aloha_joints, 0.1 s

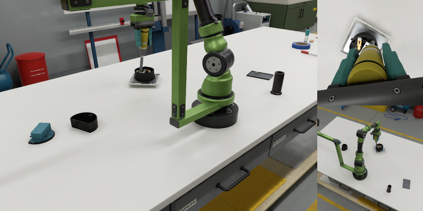R joints -17 18 -21 93 -18 88 -26, 405 7 968, -6 3 -100, 10 99 2, 41. Camera -573 751 1269, 69 -58 -44, -65 -76 -2
[-0.301, 0.313, -0.373, 1.620, -0.307, 1.538, -0.449, 0.44]

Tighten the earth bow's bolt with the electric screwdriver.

[-0.301, 0.313, -0.373, 1.623, -0.305, 1.533, -0.448, 0.34]
